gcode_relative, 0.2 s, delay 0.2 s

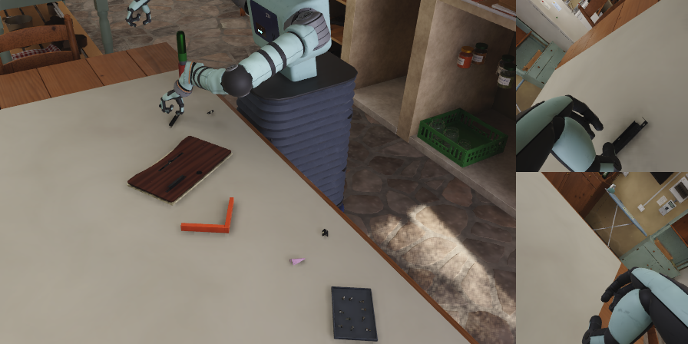R 471 -293 278, 0 0 -100, 100 0 0, 13, tips 14 21 90, 14 58 92, 5 36 62. L 463 -53 31, -1 0 -100, -75 66 0, 12, tips 14 -22 91, 14 -57 92, 5 -37 62. Base. Camera 1004 1551 1003, -39 -70 -59, -88 48 0

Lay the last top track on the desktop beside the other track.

T1 G91 G1 X0.0 Y0.0 Z0.0 A0.0 B0.0 C0.0 S13.5
T2 G91 G1 X-0.1 Y-1.1 Z-9.2 A0.0 B0.0 C0.0 S11.4
